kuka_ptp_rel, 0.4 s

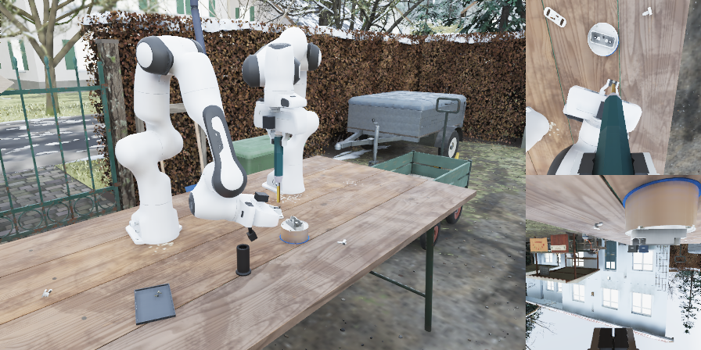R joints 14 9 -2 157 121 69 -168, 441 -136 909, 37 90 -23, -93 38 0, 2. L joints 37 12 16 97 -3 71 -39, 444 -130 1139, 1 -1 -100, 100 -5 1, 28. Camera 1232 -954 1387, -69 66 -30, 69 72 0

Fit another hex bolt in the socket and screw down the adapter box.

R: GRIP(0.0)
L: PTP_REL {A1 -1.28, A2 -0.26, A3 0.87, A4 1.30, A5 0.01, A6 -0.94, A7 -12.95}
L: GRIP(0.2)
